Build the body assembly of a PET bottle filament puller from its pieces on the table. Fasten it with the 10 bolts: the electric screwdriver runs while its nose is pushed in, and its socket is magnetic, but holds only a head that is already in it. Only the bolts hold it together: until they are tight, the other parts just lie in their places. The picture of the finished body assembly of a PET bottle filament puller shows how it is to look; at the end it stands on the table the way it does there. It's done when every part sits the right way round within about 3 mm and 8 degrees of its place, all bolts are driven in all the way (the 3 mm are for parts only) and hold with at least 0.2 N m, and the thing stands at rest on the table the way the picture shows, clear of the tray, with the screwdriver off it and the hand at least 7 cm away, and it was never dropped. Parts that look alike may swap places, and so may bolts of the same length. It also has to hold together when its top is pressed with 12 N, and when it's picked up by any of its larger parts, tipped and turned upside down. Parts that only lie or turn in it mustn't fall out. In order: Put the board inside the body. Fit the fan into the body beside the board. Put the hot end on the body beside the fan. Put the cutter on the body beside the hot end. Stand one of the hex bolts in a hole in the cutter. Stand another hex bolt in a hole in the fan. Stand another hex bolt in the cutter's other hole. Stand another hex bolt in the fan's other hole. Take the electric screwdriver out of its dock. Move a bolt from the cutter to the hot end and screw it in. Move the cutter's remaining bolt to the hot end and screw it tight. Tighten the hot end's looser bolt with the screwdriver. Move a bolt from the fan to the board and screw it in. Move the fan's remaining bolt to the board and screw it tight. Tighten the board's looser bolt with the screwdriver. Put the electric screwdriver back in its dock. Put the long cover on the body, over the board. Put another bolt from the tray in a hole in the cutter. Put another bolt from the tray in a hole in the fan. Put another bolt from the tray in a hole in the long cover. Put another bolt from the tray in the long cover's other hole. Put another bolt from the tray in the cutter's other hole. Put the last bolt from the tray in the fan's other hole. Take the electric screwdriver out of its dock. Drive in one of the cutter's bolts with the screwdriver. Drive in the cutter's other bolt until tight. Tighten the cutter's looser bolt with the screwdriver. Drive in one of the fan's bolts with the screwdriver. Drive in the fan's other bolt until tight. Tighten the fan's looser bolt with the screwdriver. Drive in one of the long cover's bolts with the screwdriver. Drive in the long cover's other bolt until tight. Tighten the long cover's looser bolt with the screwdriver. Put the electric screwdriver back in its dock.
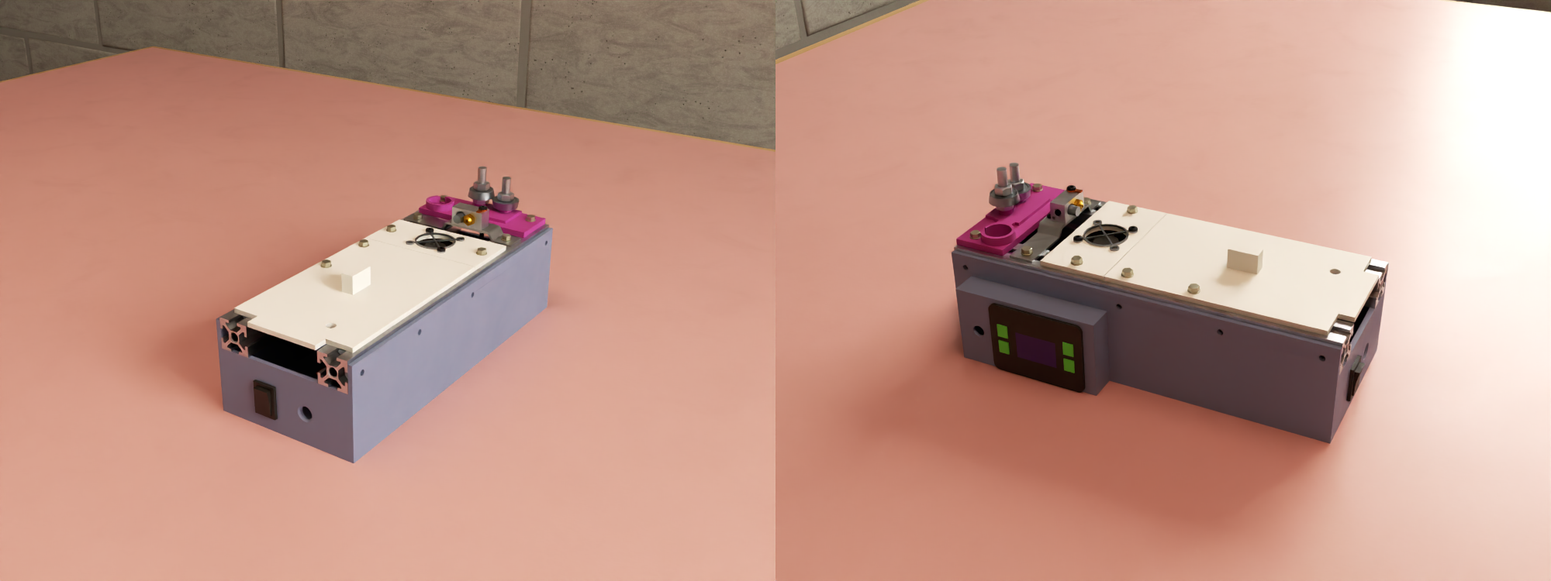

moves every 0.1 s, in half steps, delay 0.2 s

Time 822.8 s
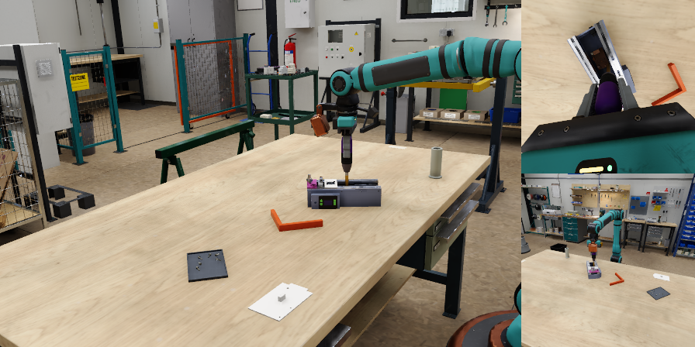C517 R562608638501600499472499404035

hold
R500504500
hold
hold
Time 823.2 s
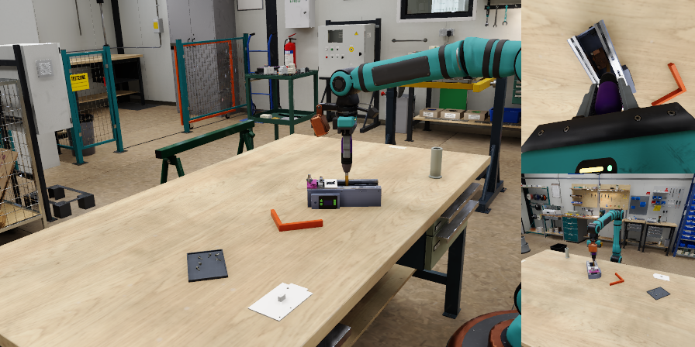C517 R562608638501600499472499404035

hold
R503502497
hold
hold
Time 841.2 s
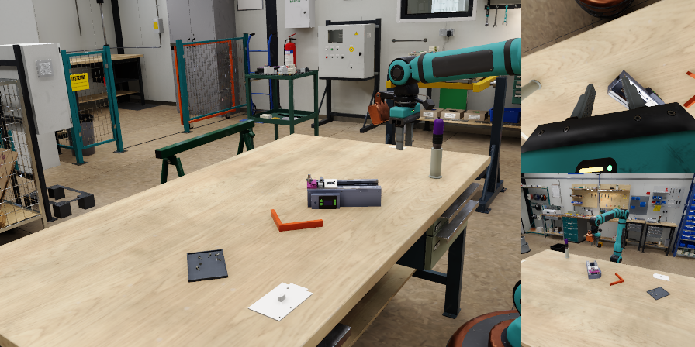C517 R602601625501600501436501423048

R421526390498462501500
R422526388498462501500
R424524389498462501500
R426524389496464502497
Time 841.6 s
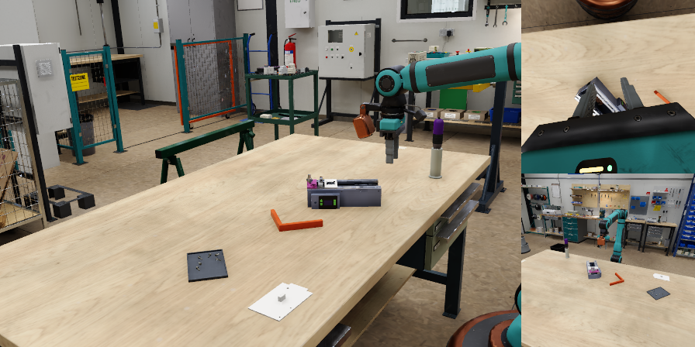C517 R588605607501600500456501410044

R426524390496464501507
R423524391496464501500
R421524393498462501500
R419526393498462502496
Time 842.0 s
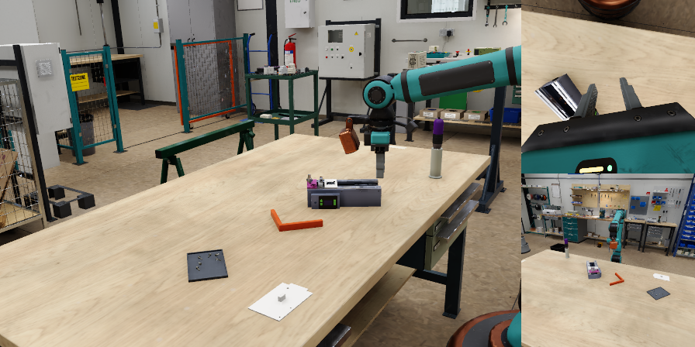C517 R576610587501600500476500403041

R420526393498462502500
R419528393496462502500
R418528393496464500500
R418528393496464500497
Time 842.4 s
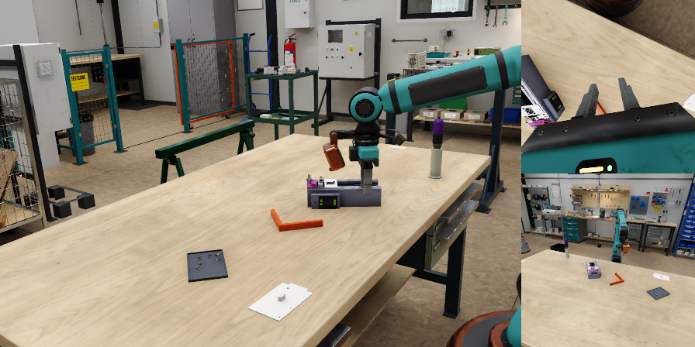C517 R562614569501600500499500400037

R417528396498464500500
R419526395498462502500
R418522393498462502500
R420522390498462501496
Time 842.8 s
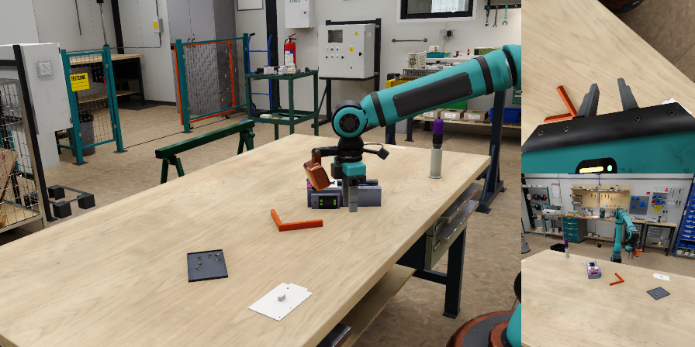C517 R548620551502600500521500402034

R421524388498462501500
R422526388497462501500
R424526390497464501500
R423526391497464501497
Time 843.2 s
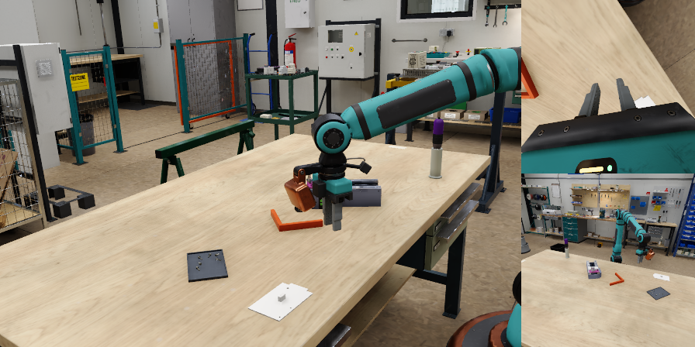C517 R535624532501600500543499410030

R420524391497464501500
R418524392497462501500
R418526395497462500500
R421530401497464500497
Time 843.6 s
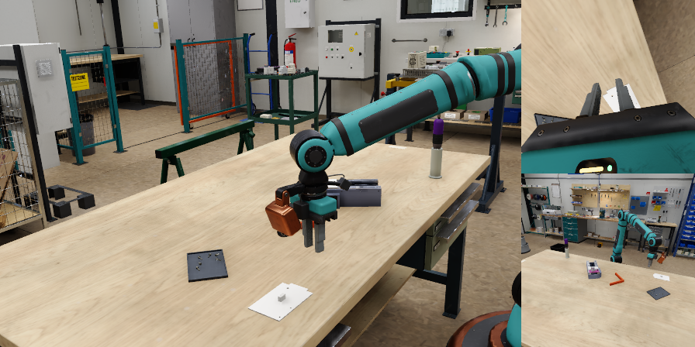C517 R521628513501600500562499421027

R429538415497468500507
R440544430499474501500
R463550455498484501500
R481546477498492501500
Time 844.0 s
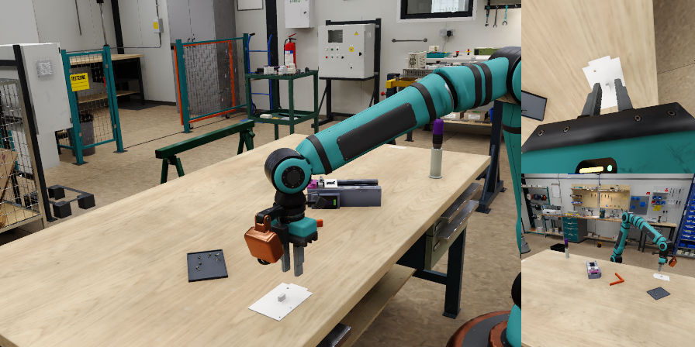C517 R508634497502600499577498436024

R497530492
hold
hold
hold
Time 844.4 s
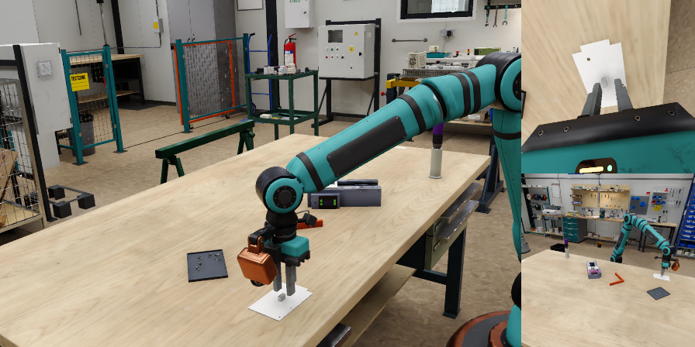C517 R505642492501600499580498440024

R501498502
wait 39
R501498502
R496506505504502502500
R492516509505502504500
R493522508505502504500
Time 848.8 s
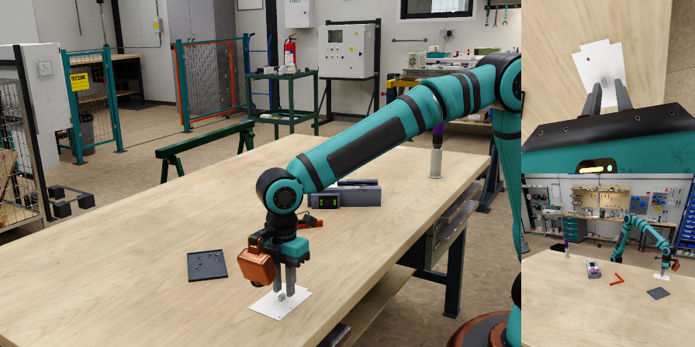C517 R504642492501600499580498440024

R498524504
hold
hold
R503500500
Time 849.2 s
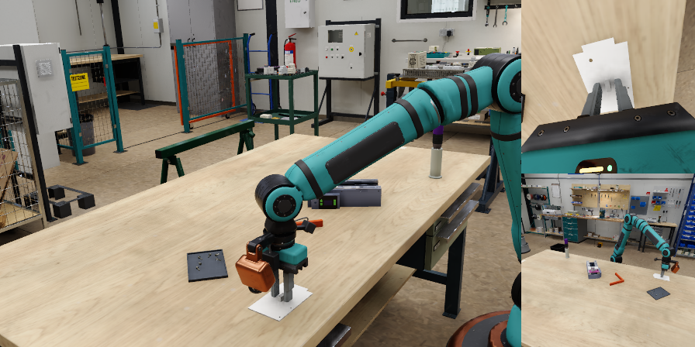C517 R503646493500600502579501439024

R503498500500500500476
hold
hold
hold
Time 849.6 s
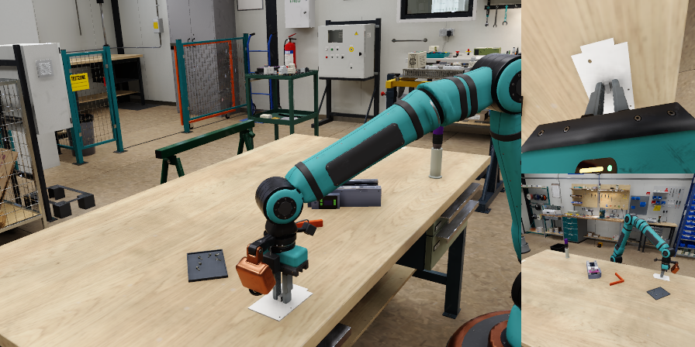C517 R503647493500600502579501439008

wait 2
R503496500
R503486500
R503474500
R503466500
R503466500
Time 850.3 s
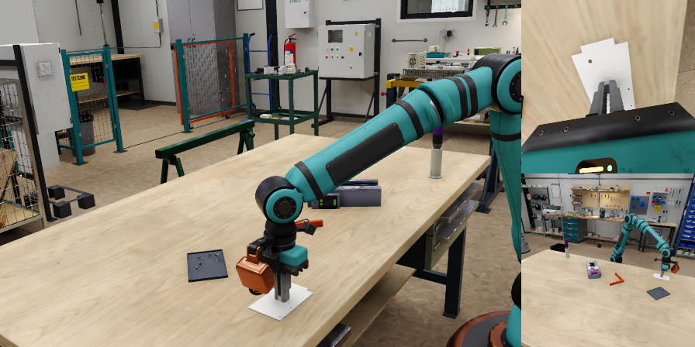C517 R503646493500600502579501439007

R502476499
hold
hold
hold
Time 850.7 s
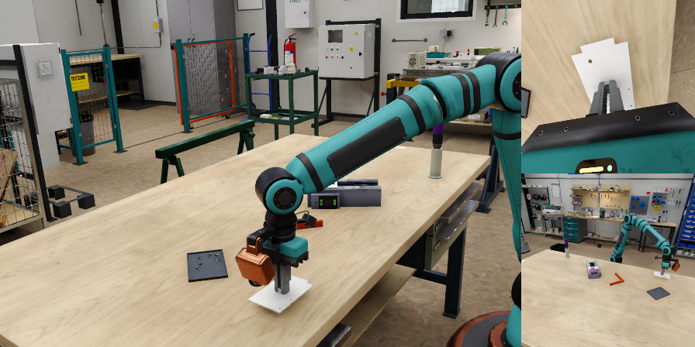C517 R503642493500600502579501439007

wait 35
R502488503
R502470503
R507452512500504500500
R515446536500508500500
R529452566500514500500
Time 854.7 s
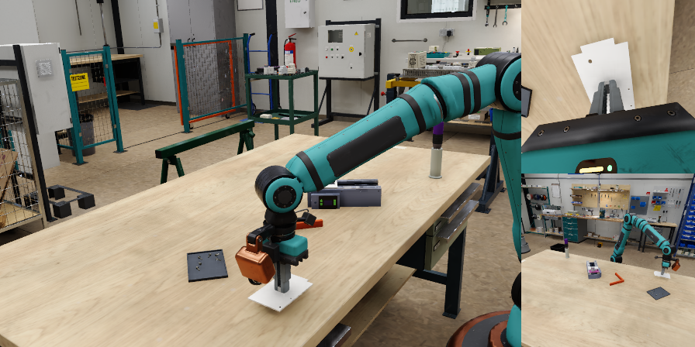C517 R503640493500600502579501439007

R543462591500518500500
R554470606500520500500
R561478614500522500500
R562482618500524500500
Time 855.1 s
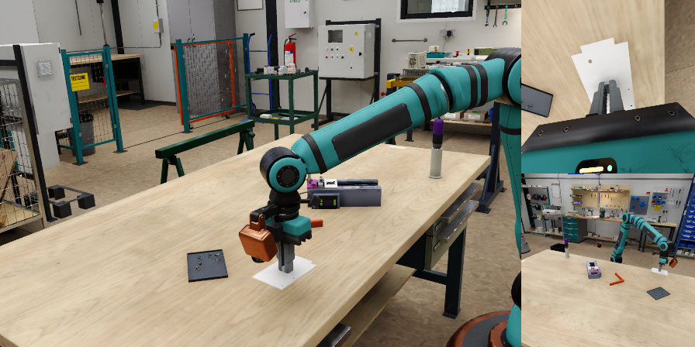C517 R507632502500600501575501434007

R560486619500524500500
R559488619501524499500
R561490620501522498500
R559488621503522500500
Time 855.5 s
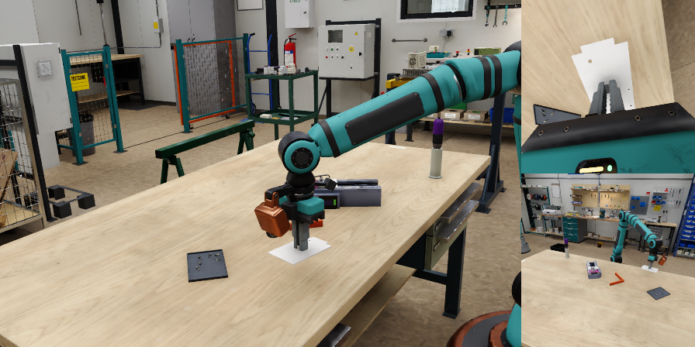C517 R517629522500600500565500424008

R560490621502522501500
R558488620502524501500
R558488621500524500500
R559484621501524498500
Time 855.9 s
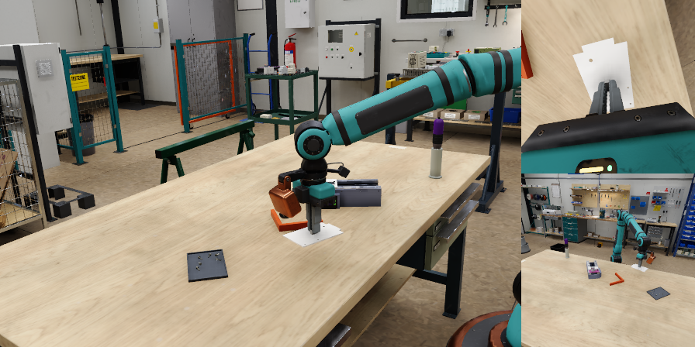C517 R527628543500600501554500416007

R557484622501522498500
R558484622503522499500
R557486621502522501500
R558488620502524501500
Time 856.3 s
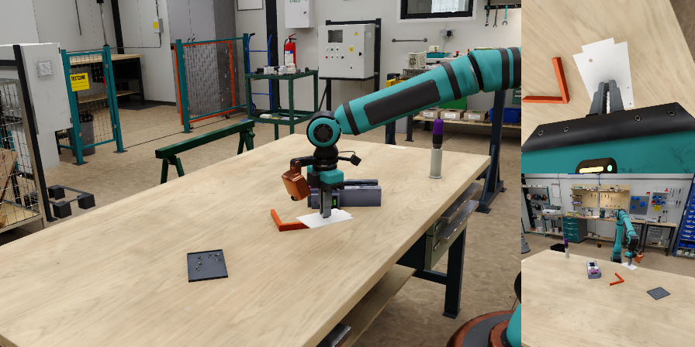C517 R536626564501600500542500409007

R557488620503524499500
R558488621503524499500
R557488623501522498500
R557488622500522500500
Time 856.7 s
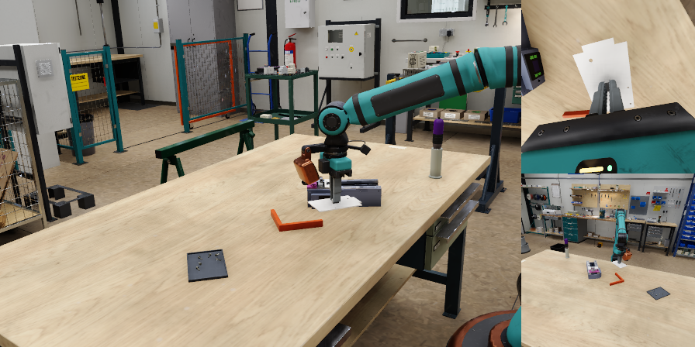C517 R546624585500600500529500404007

R557486621500522500500
R559486621502524500500
R559486620502524498500
R556490621502524498500
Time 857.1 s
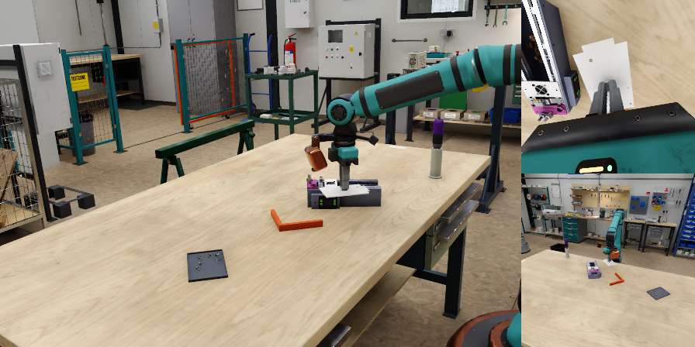C517 R555622606500600499515499401007

R555494619502522498500
R551502610502520500500
R545514592502518500500
R536528567502514500500
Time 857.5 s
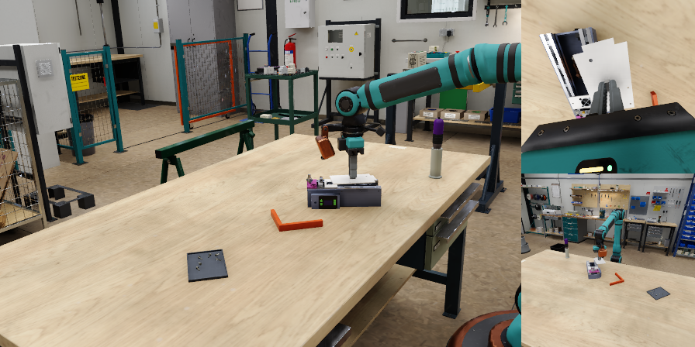C517 R565621627500600499501499400007

R522540537
R509540515
hold
R500508498
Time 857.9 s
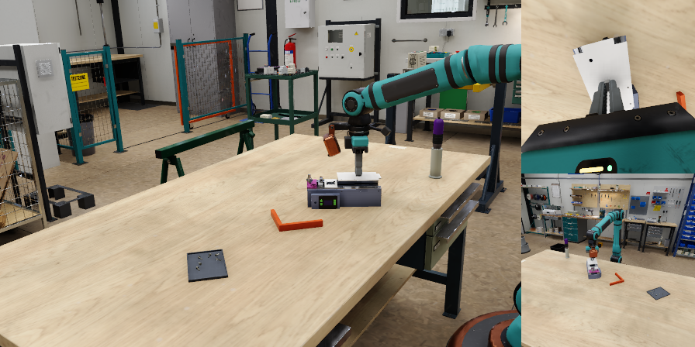C517 R572625640500600500492500400007

hold
hold
hold
hold
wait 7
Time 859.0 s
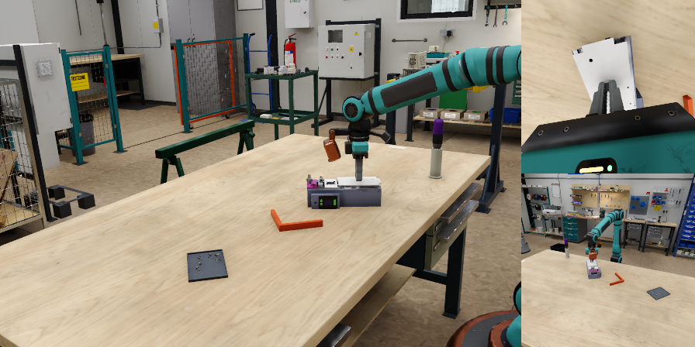C517 R572628641500600500492500400007

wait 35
R500492498
R502474500
R501458508
R499456532
R497472558
R496496591
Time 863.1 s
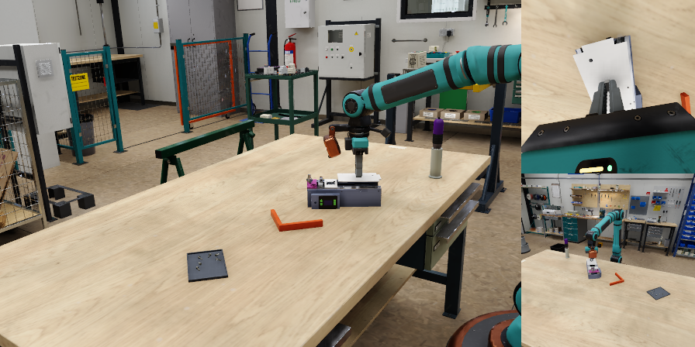C517 R572624641500600500492500400007

R497518609
R495540613
R497558603
R498574574
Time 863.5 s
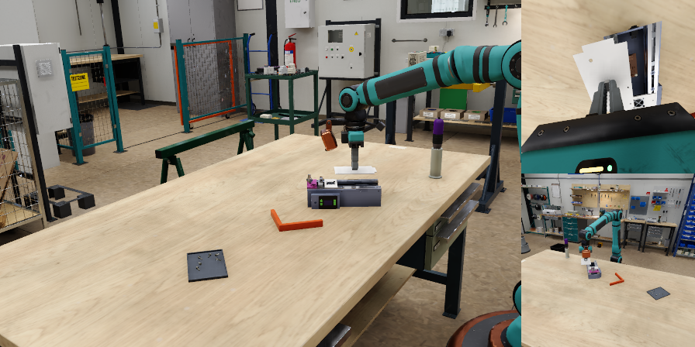C517 R571624657500600500492500400007

R500580544
R502576518
R500562504
R500536500
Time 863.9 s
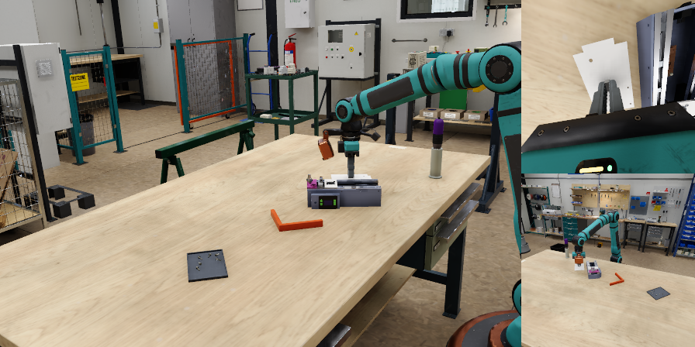C517 R570637670500600500492500400007

hold
hold
hold
hold
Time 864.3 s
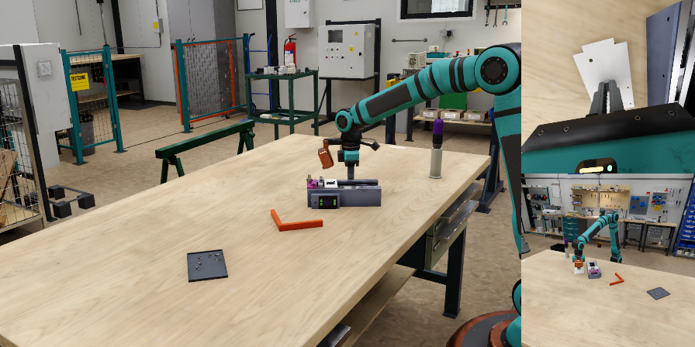C517 R570644670500600500492500400007

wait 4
R502498498
R502500498
R502502500
R500504500
R500504498
R500504498
R500502498
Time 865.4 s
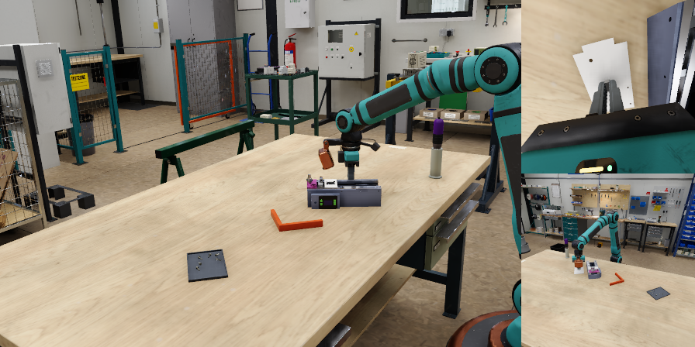C517 R570644671500600500492500400007

R502502498
R502504498
R500496498
R500496498
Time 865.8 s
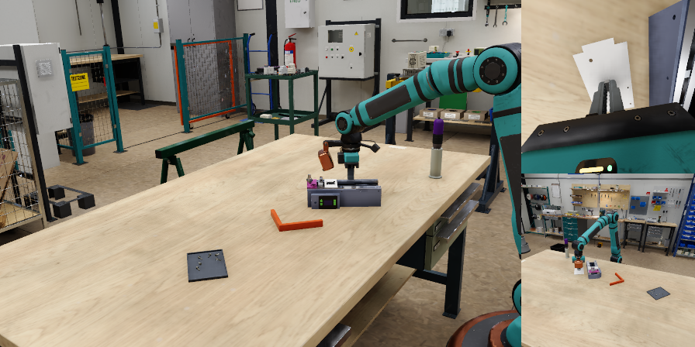C517 R570645671500600500492500400007

hold
hold
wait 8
R502498498500500500515
R502498498500500500513
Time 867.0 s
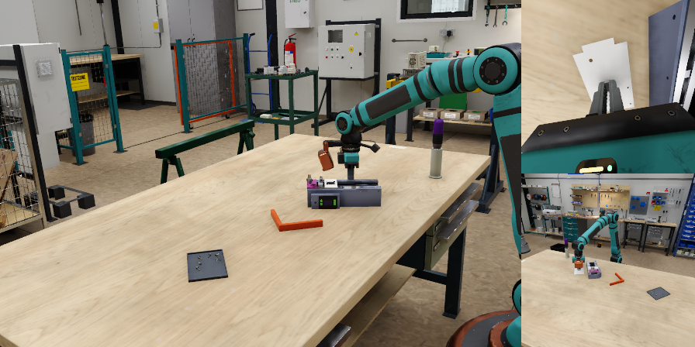C517 R570645671500600500492500400007

hold
hold
R502492498
R502476498
R502460498
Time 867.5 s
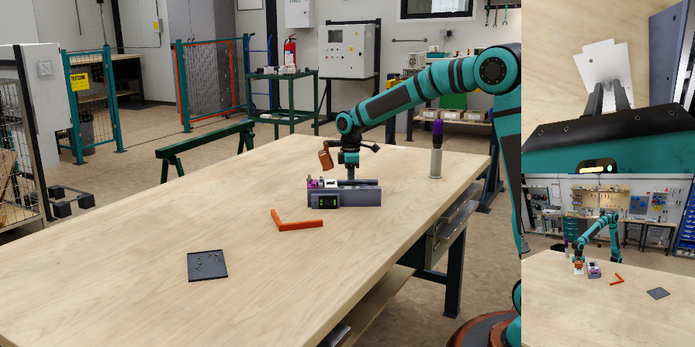C517 R570645671500600500492500400020

R500450496
R500456496
R500472496
hold
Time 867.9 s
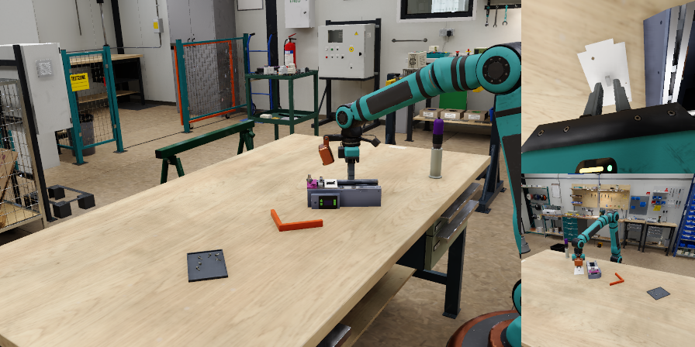C517 R570639670500600500492500400020

hold
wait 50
R500496498500500500504
R500490498
R500482498
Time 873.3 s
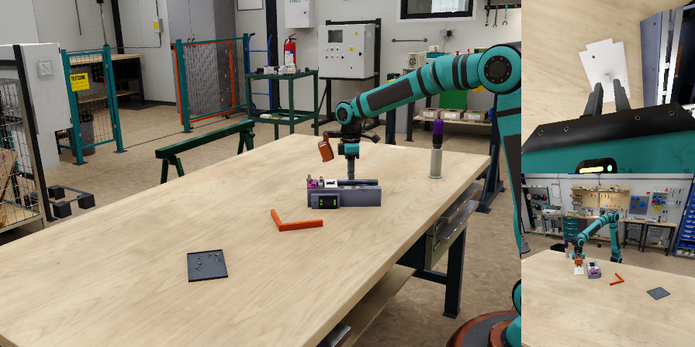C517 R570637670500600500492500400020

R500492498
R500512498502500498500
R500532500
R500538500
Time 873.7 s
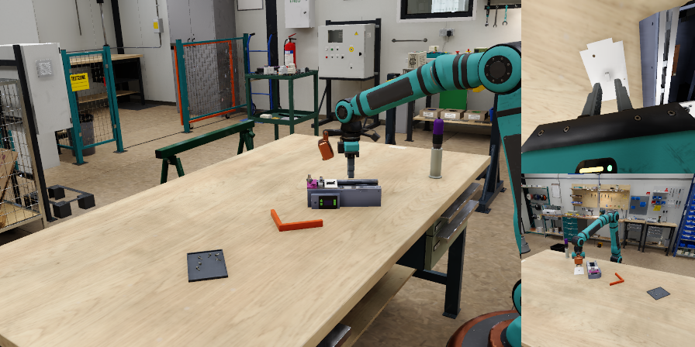C517 R570636670500600500492500400024

R500528500
R502514498
hold
hold
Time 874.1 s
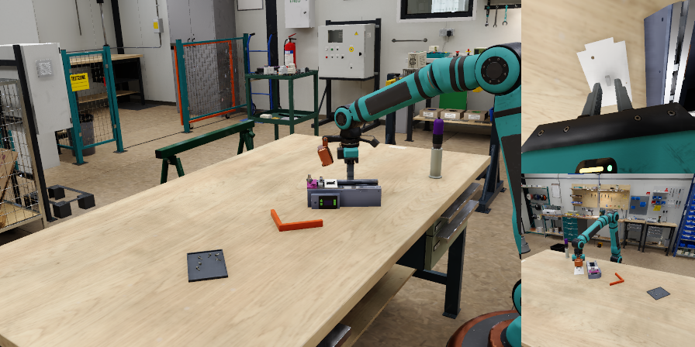C517 R570642671501600501492501400024

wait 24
R500498498
R500506498
R502516498
R502522498
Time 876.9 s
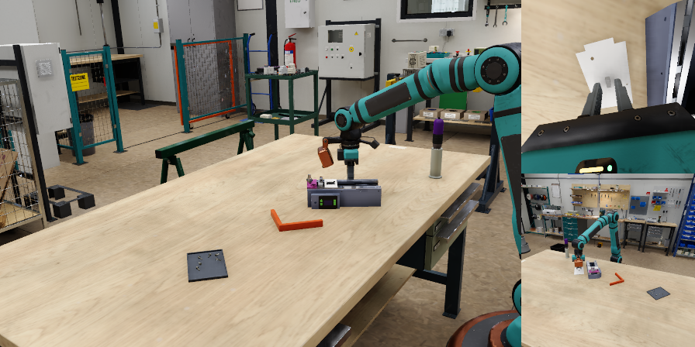C517 R570642671501600501492501400024

R502520500
R500512500
hold
hold
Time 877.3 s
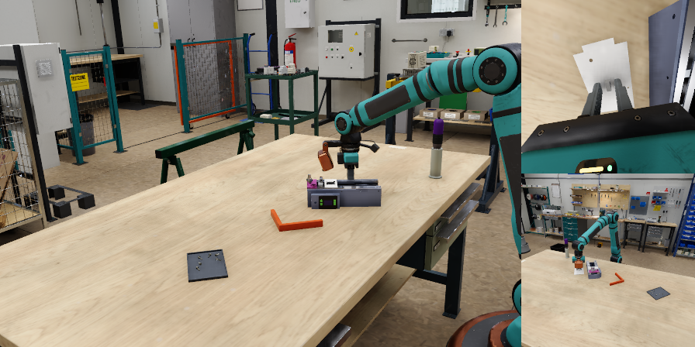C517 R570646671501600501492501400024

R500496498500500500476
hold
hold
hold
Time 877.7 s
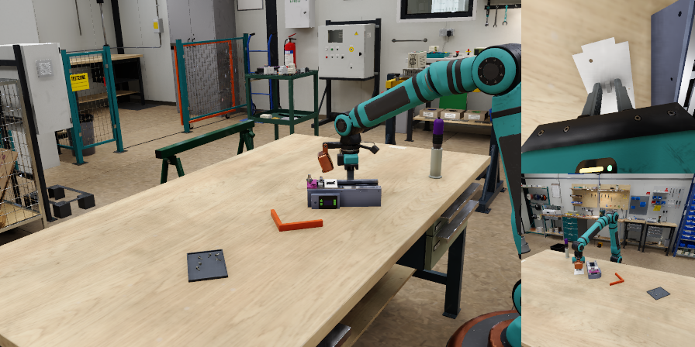C517 R570647671501600501492501400020

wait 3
R502488498
R500478498
R500468498
R500468498
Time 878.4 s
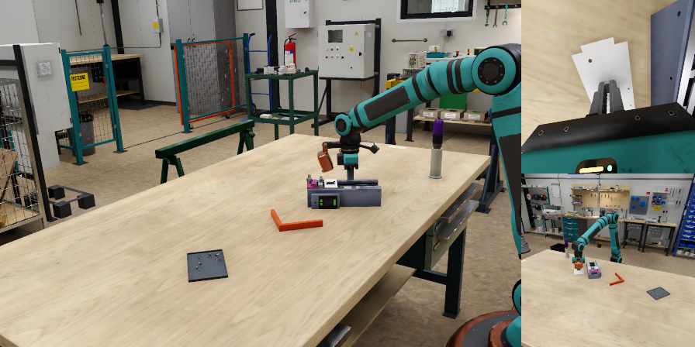C517 R570646671502600501492501400007

R502476498
R502486498
hold
hold
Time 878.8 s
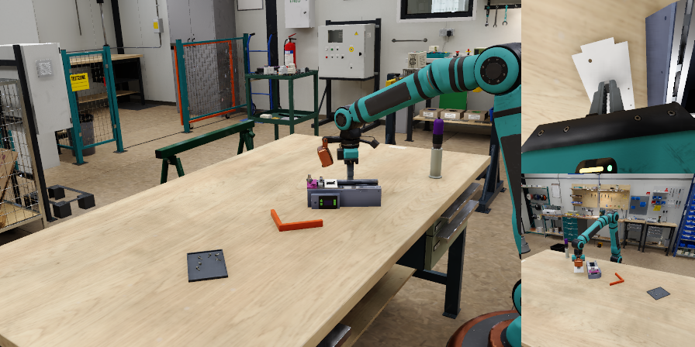C517 R570642671501600501492501400007

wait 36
R502490496
R501466494
R503440484
R502418458
R502410430
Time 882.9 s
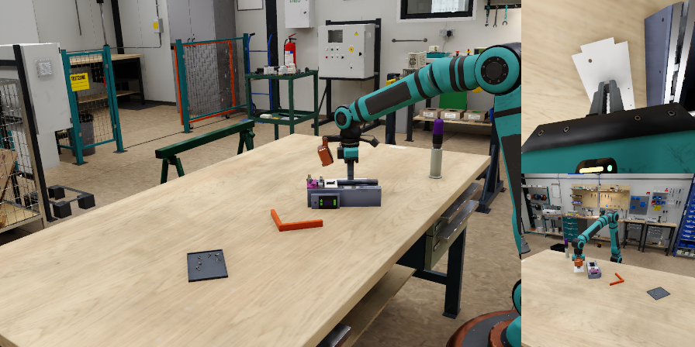C517 R570640671502600501492501400007

R502412405
R503422393498500500500
R501440392
R502464400
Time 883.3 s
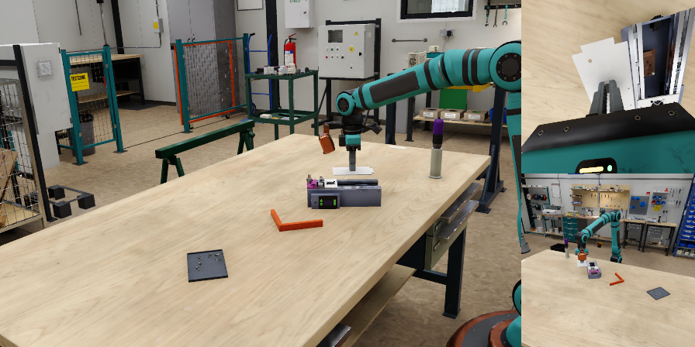C517 R570626661501600501492501400007

R504504421
R504538446
R504558472
R503554486
